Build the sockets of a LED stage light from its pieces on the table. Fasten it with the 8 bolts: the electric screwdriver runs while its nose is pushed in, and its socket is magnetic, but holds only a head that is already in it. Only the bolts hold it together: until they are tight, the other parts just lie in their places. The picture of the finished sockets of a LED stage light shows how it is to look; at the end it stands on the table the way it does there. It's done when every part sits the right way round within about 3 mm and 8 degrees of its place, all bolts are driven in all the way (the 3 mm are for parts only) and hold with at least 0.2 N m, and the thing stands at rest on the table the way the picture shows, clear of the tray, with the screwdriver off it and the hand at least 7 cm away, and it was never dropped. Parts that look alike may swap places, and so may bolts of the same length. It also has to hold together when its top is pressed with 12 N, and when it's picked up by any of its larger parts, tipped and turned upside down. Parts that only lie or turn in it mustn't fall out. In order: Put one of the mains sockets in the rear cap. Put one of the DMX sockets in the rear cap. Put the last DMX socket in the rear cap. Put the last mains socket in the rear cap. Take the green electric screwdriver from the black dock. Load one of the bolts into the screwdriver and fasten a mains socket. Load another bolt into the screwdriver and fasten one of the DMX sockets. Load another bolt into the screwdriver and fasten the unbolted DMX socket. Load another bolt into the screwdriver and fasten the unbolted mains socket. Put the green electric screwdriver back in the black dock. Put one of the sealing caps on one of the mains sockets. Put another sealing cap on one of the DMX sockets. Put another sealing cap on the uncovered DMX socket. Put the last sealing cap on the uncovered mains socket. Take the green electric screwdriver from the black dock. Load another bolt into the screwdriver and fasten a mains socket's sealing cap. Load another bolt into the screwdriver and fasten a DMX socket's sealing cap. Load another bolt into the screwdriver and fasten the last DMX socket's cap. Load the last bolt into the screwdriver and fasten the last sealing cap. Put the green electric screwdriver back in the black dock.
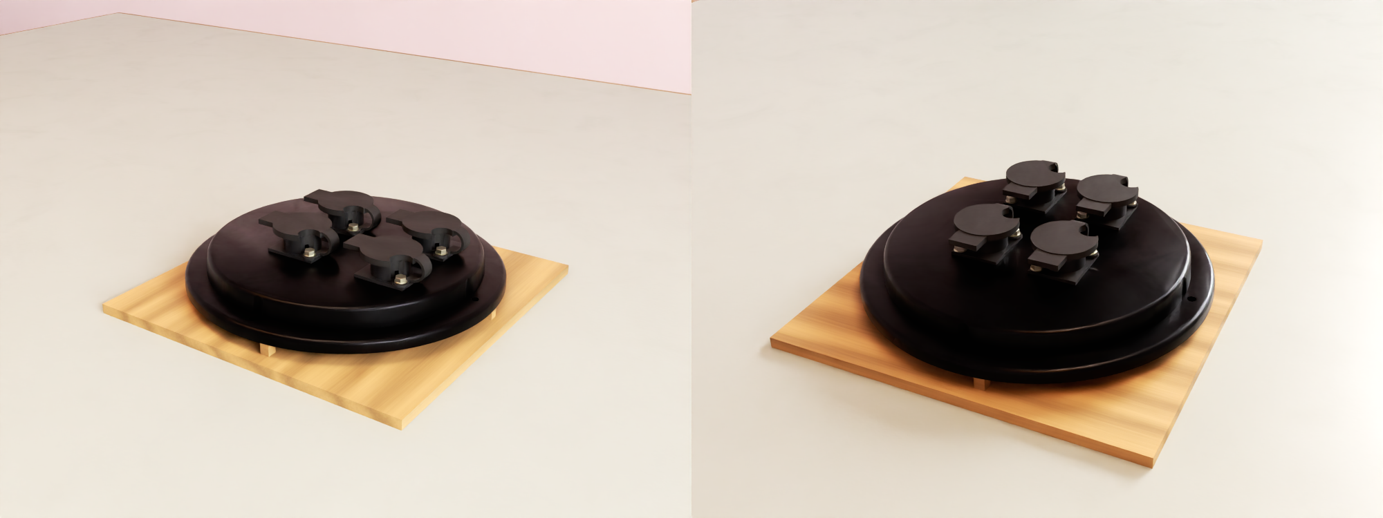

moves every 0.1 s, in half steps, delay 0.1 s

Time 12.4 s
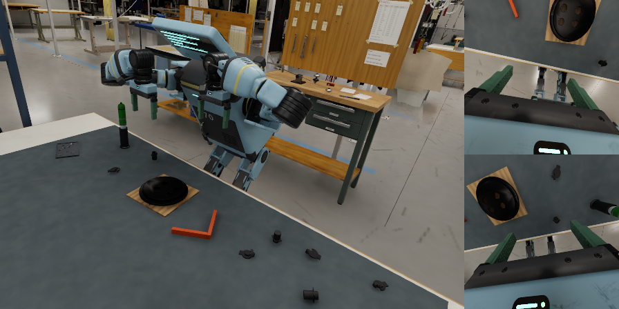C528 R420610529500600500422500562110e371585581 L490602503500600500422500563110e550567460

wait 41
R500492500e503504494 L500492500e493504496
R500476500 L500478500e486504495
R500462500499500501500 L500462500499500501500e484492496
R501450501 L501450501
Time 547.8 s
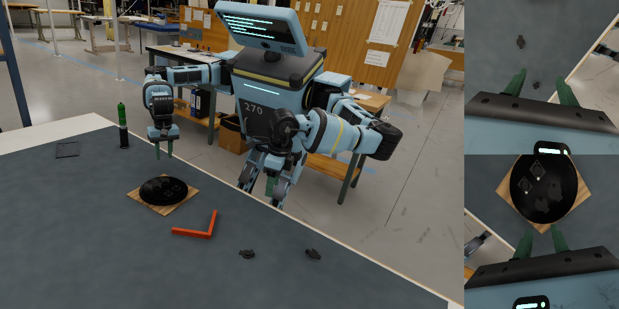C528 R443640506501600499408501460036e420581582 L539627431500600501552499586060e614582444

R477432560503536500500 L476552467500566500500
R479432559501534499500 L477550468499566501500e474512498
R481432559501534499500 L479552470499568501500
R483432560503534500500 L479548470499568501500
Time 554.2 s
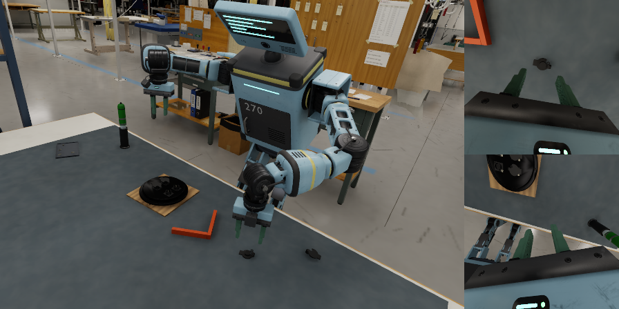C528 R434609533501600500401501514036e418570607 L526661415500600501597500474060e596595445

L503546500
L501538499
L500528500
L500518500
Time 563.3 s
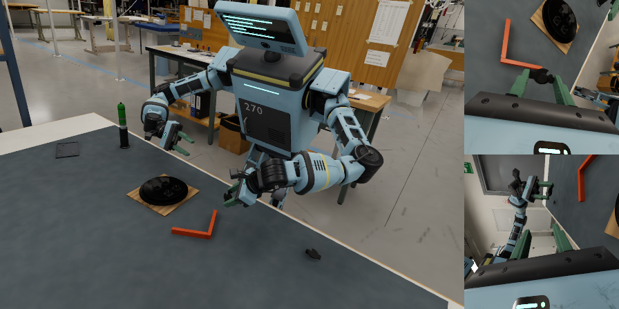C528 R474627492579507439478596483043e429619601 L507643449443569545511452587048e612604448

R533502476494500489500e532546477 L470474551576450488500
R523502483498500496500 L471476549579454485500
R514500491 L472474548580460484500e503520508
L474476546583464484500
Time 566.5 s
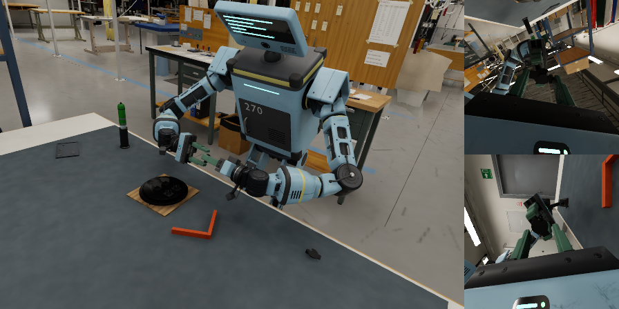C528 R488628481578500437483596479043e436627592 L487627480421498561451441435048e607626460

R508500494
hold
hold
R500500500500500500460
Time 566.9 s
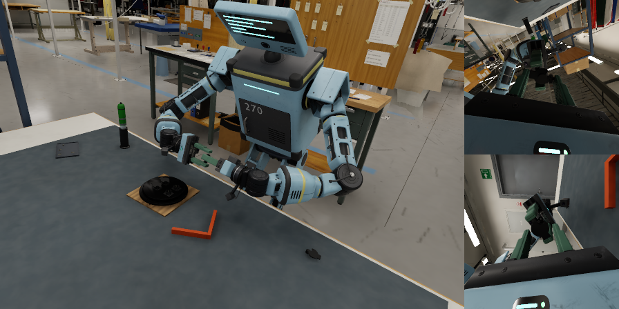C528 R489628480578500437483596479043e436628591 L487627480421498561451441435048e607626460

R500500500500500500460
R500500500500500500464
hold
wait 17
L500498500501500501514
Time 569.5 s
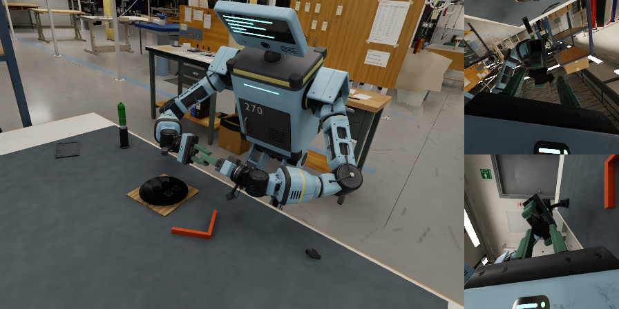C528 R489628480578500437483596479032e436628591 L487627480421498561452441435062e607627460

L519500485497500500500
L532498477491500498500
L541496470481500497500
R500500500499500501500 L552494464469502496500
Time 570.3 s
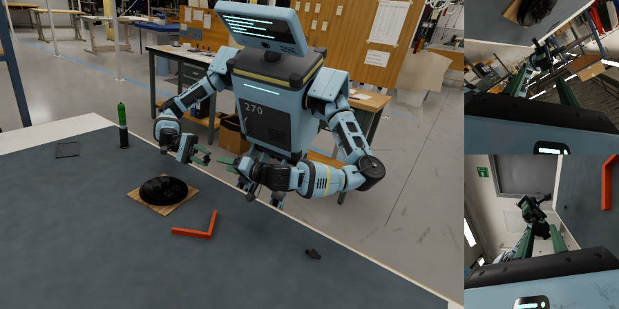C528 R488629480578506437476595479032e434624591 L505625468424529559445424466062e623608452

R467526494502494551500 L556478465433522485500
R459532492503490559500e465428473 L556480465434526483500
R453536492504484566500 L556480465437530480500
R446536494506480568500 L559478465441536479500
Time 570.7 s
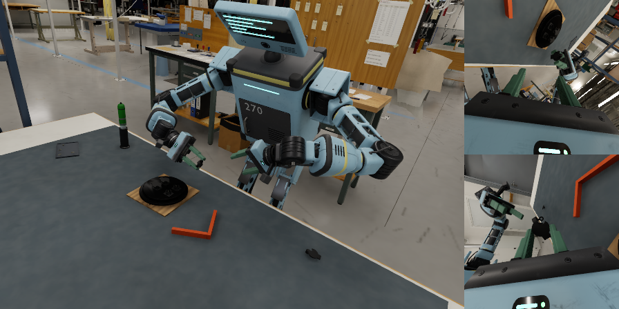C528 R480635478573537443442578477032e427610585 L518620461439565546434426517062e626594449

R446534494509478565500 L562476465444540476500
R450530495510474563500 L562476462445542474500
R450530498513470563500 L561476460449544473500e485454489
R448530498515466560500 L561476463455546469500
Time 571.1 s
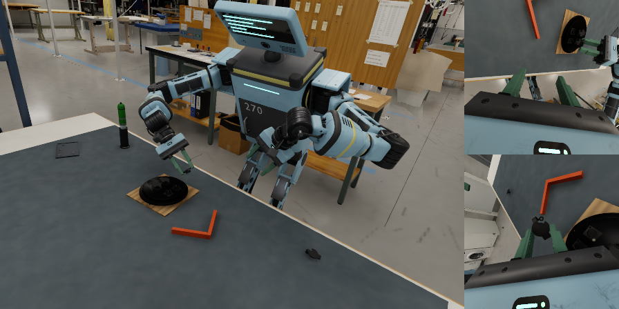C528 R468643478555573458416544467032e425598575 L532615452465590527436456563062e625585446

R446530500517464556500e514454440 L559476465459546468500
R450534501518466549500 L550478469466540469500
R456536501517472540500 L541480475476534473500
R467540500514478529500 L529486486485524481500
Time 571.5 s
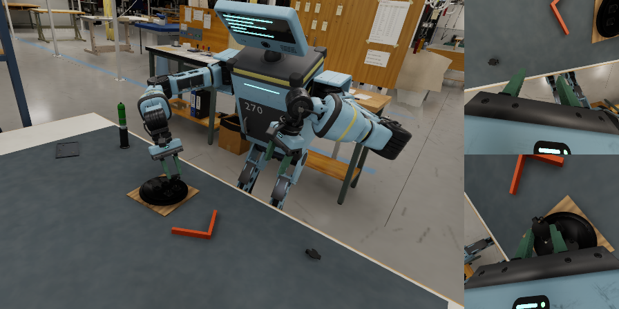C528 R457650477529594480416515448032e429591563 L544610444492599506455491589062e621578445

R477538498509484519500 L518488492490514488500e496482499
R487538502506492511500 L508492497495508493500
R494534503
R500526503500498500500
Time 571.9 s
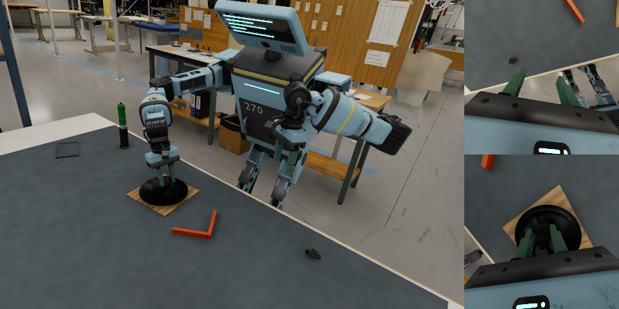C528 R452658478518598489420508441032e432593559 L547607442500600500463500593062e621576445

R500514500
R501506499
hold
hold
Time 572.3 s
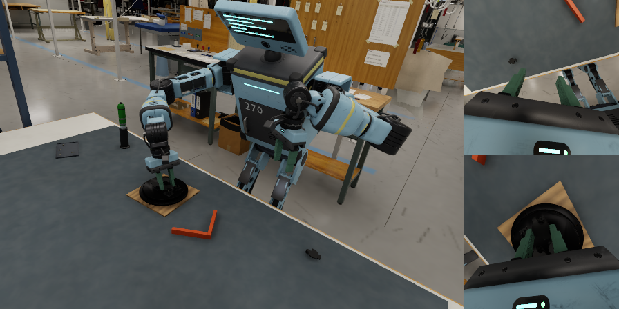C528 R452661478518598489420508440032e432594559 L547607443500600500463500593062e621576445

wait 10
R500504500500502503500
R501508499
R504508498
R500508500
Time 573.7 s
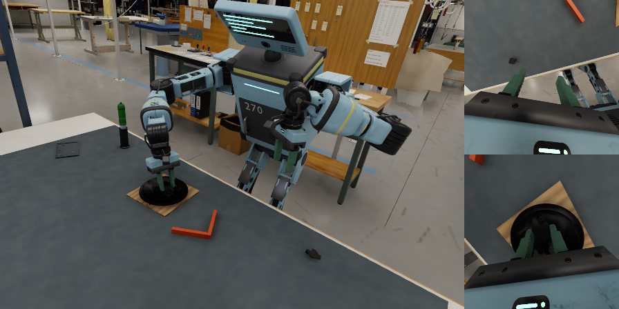C528 R453662477517598489420507441032e432594559 L547607443500600500463500593062e621576445

hold
R499502501
R497500503
R496500502
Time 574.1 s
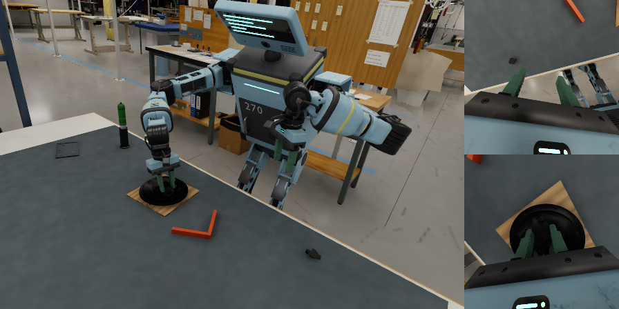C528 R452663478517598489420507441032e432595559 L547607443500600500463500593062e621576445

R496500502
R499502501
R499502501502500504500
R499502501505500507500
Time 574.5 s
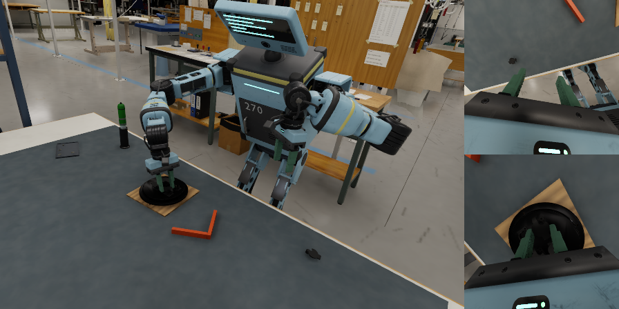C528 R452663478517598489420507441032e432595559 L547607443500600500463500593062e621576445

R500502500509500511500
R500504500509500514500e510484477
R500504500508500515500
R500506500509500514500
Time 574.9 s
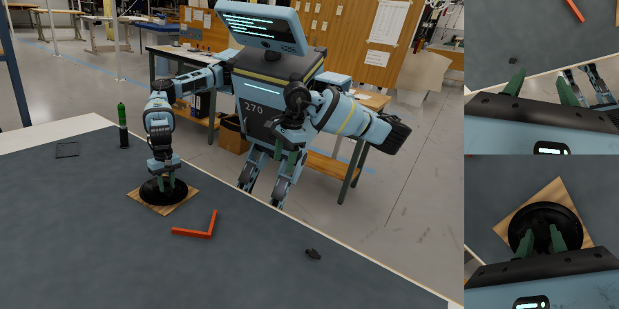C528 R452663478508600494419503441032e434592555 L547607443500600500463500593062e621576445

R501506499509500511500 L500500500
R500508500506500508500
R501506499503500506500
R501506499
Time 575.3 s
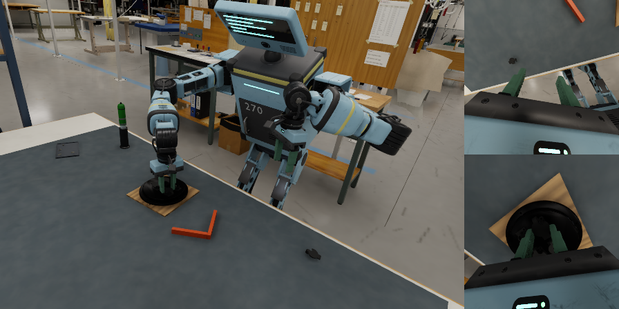C528 R452665478500600500419500441032e437591551 L547607443500600500463500593062e621576445

hold
hold
hold
hold
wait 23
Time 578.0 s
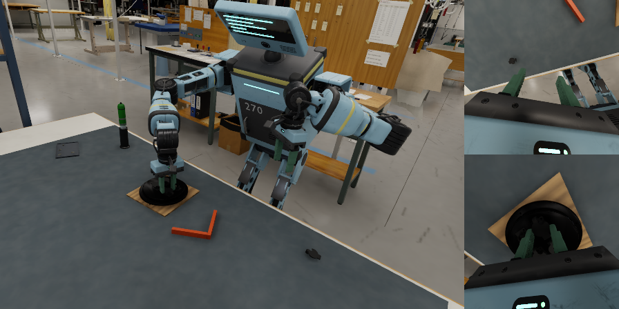C528 R452665478500600500419500441032e437591551 L547607443500600500463500593062e621576445

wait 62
R503504500500500500514
R503504500500500500505
hold
hold
L500500500500498500482
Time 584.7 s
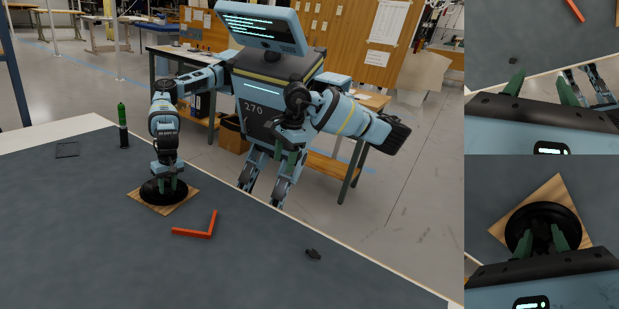C528 R453665478500600500419500441037e437592551 L547608442500600500463500593062e621576445

R499496499 L504504498500494500500
R499492499 L508510497500488500500
R499478499 L515520492500476500500
R500462500 L522530488500464500500
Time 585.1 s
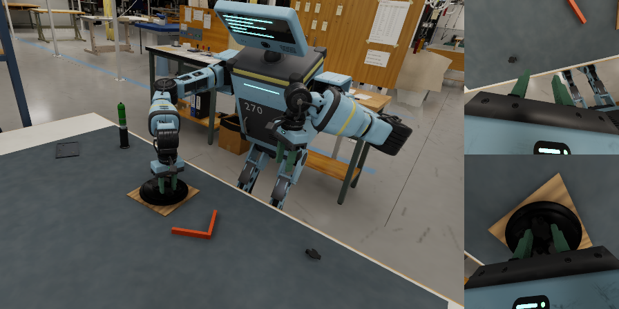C528 R452664478500600500419500441037e437590551 L549609442500600500457500590044e623577446

R499446507500504500500 L530542482500452500500
R497436519500506500500 L539550476500442500500
R490432532500512500500 L540554471500436500500
R482432543500518500500e467460543 L538556473500436500500e540510515
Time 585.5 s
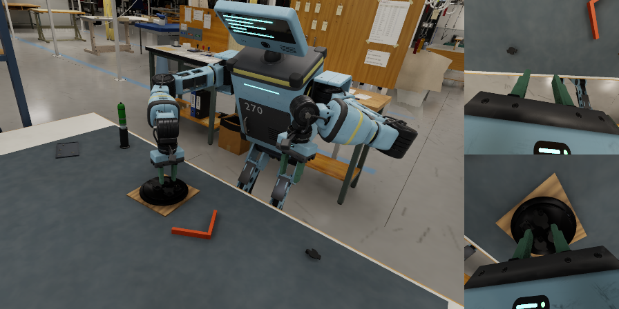C528 R452651480499600500417499444037e432584556 L556619437500600500425500566044e631580448

R478436556500522500500 L537558474500434500500
R479442567501526499500 L538558473500434500500
R478444572501530499500 L540560471500434500500
R479446573501530499500 L540560471500434500500
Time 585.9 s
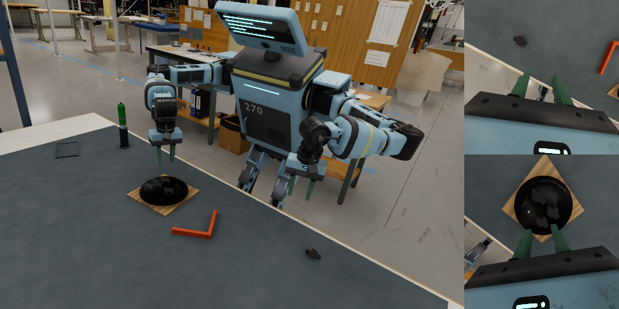C528 R447637494499600500408499460037e424577569 L564632431500600501402500522044e639583452

R479446570501530499500e475470569 L540558474500434500500
R476446570501530499500 L540556477499434499500
R472444572500530500500 L540556477499436499500
R471444576500530500500 L537556477499438501500
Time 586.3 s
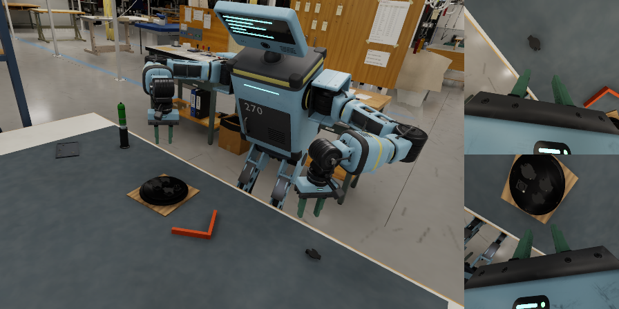C528 R442625509500600500402500482037e419571586 L573645426501600501404501471044e645586455

R474444576501530499500 L533546479499446501500e515500511
R475446572503528500500 L527534482500458500500
R479454562501524499500 L518522486500470500500
R484466550501520499500 L511516494500480500500
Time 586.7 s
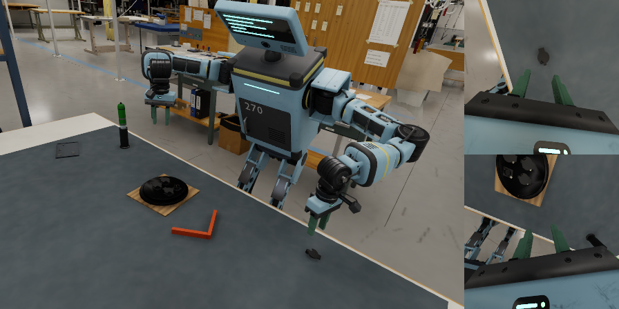C528 R436613525499600500400499504037e418567602 L580654421500600501422501438044e647586457

R487474535503514500500 L506506497
R492482520501510499500 L501502499500498500500
R496492510
L500500500
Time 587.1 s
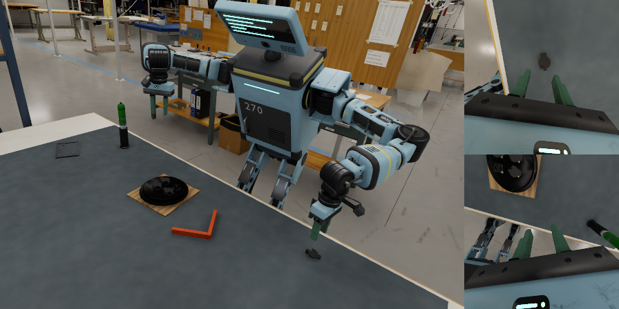C528 R434608532500600500401500514037e418566607 L581655421500600501426500433044e647586457

hold
hold
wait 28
L500504497
L500512494
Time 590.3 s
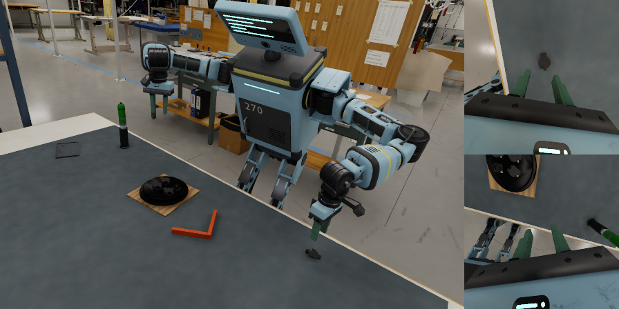C528 R434608532500600500401500514037e418566607 L581655421500600500426500433044e647586457

L501524493
L501538490
L501548490
L500554492
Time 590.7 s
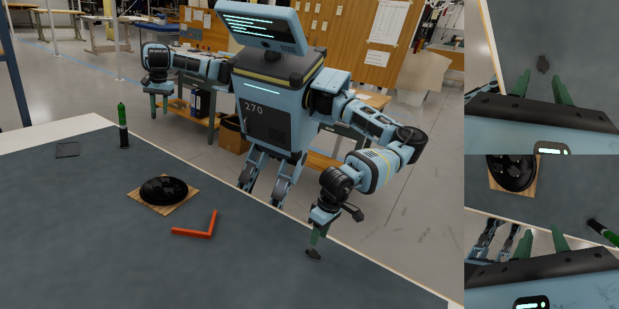C528 R434608532500600500401500514037e418566607 L581662419500600501426501433044e645589457

L498552493
L498544496
L501532499
L501520499
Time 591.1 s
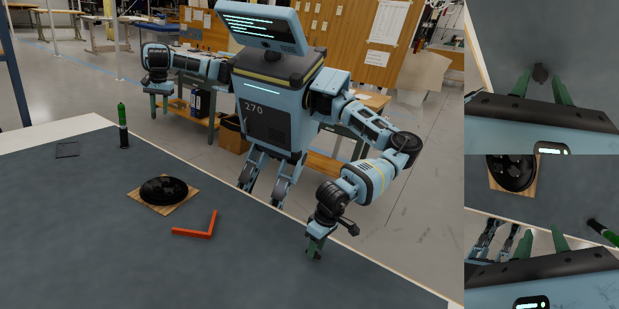C528 R434608532500600500401500514037e418566607 L581672418500600501426501433044e643593456

L500512500
hold
hold
hold
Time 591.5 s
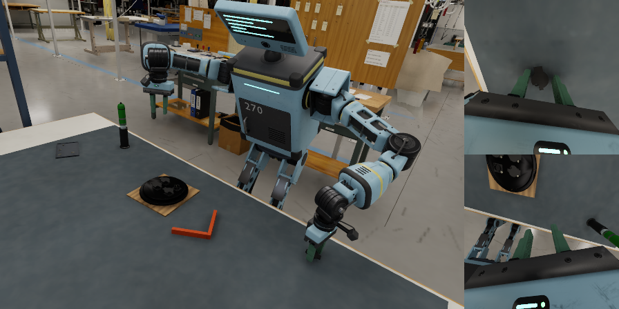C528 R434608532500600500401500514037e418566607 L581675417500600501426500433044e643593456

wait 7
L500500500500500500460
L500500500500500500460
L500500500500500500464
hold
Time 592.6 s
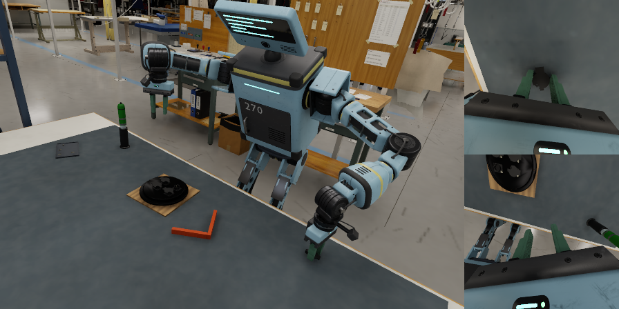C528 R434608532500600500401500514037e418566607 L581675417500600501426500433033e643593456

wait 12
L501494499
L501486499
L500470500
L499454501e508478500
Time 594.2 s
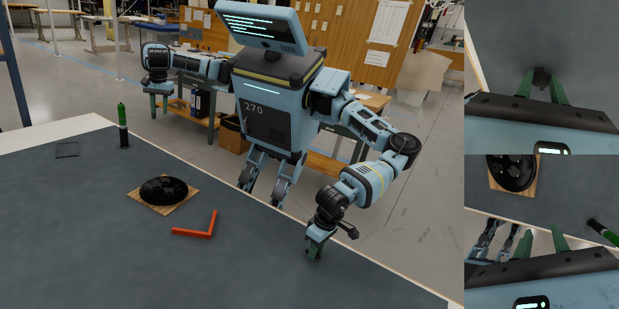C528 R434608532500600500401500514037e418566607 L581672417500600500426500433033e643592456

L500436503
L501422501
R500498500 L501422499
L500432497
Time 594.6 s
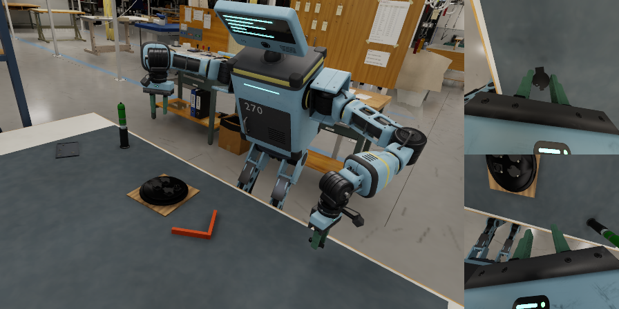C528 R434608532500600500401500514037e418566607 L581657418500600500426500433033e646586457

L499448499
L499464499
L500482500
hold
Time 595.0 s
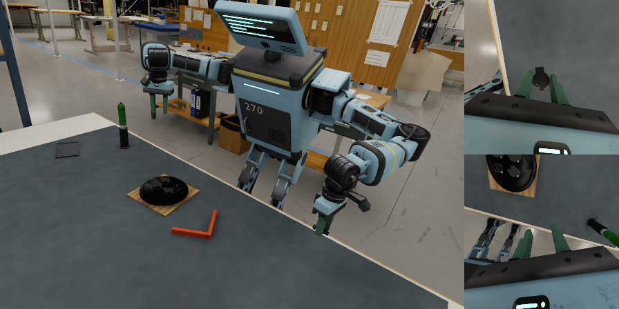C528 R434608532500600500401500514037e418566607 L581647417500600500426500433033e647585457

L500500500
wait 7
B500499500
B501496500
B502491500
B503487500
